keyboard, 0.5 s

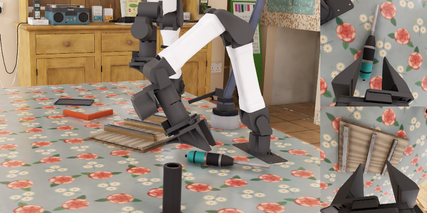R 8 312 1665, 0 98 -20, -15 -20 -97, 60. L 144 411 1357, 49 86 -17, -32 -1 -95, 52. Camera 473, 0 22 98, 100 -2 0

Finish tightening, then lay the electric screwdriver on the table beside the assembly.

esc
